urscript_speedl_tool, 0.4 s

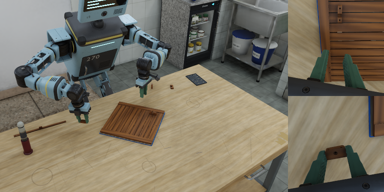R -321 1066 1274, 10 99 7, 98 -9 -20, 36. L 22 995 1450, 0 100 -1, -51 -1 -86, 28. Base. Camera 1143, 1 57 82, 100 -3 0

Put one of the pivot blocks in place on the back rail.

speedl(in_tool([0.188, 0.115, -0.034, -0.58, 0.79, 0.51]), a=5) # right
rq_move(255) # right
speedl(in_tool([-0.169, 0.014, -0.146, -0.01, 0.00, 0.58]), a=5) # left
rq_move(191) # left
set_base([0.000, 0.000, 0.000])
